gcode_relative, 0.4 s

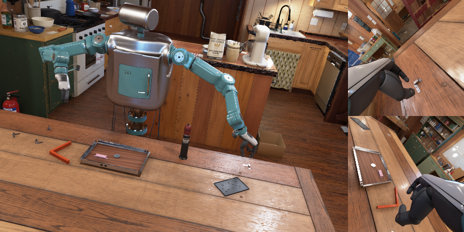R 464 -265 243, 0 -1 -100, 87 49 0, 21, tips 16 21 107, 17 72 107, 6 43 74. L 363 698 68, 0 0 -100, 10 -100 0, 12, tips 15 -28 124, 15 -66 126, 6 -43 74. Base. Camera 1773 418 911, -89 -9 -44, -15 98 12

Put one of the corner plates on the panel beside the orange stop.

T1 G91 G1 X0.0 Y0.0 Z0.0 A0.0 B0.0 C0.0 S21.8
T2 G91 G1 X-15.2 Y19.9 Z-20.7 A0.4 B0.1 C2.1 S12.1
